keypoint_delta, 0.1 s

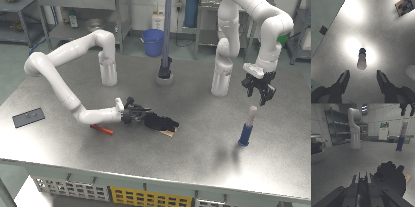R -42 924 1052, 92 18 35, 35 1 -94, 14. L 415 704 893, 0 100 0, -48 0 88, 62. Camera 978, 0 64 77, 100 0 0

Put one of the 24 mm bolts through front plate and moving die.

R500500500 L500500500
